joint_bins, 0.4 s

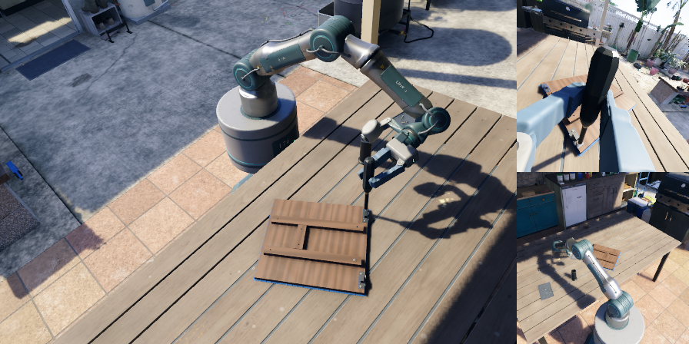R joints -6 54 71 -63 97 -50, 647 -156 934, -27 -92 -30, -96 28 1, 29. Torso joints 58. Base. Camera 1053 -800 1770, -57 40 -72, 69 71 -15

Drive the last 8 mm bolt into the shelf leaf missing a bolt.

128 130 128 128 127 129 0 128 128 128 128
